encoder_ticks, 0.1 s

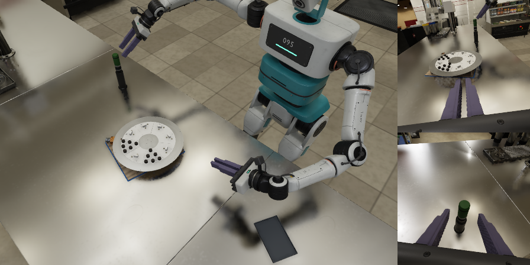R joints 82 93 -86 90 -107 43 25, 521 -652 222, 67 -25 -70, -34 -94 0, 64. L joints 44 34 -41 68 -64 65 -79, 577 94 141, 16 -92 -35, -98 -17 0, 10. Torso joints 357. Base. Camera 1029 515 1025, -43 -49 -76, -77 64 1
2983,3111,1070,3075,831,2542,2327,64,2544,2436,1585,2820,1325,2793,1145,10,357,0,0,2048

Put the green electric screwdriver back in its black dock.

2994,3133,1090,3102,841,2576,2319,64,2544,2437,1584,2820,1324,2792,1147,10,357,0,0,2048
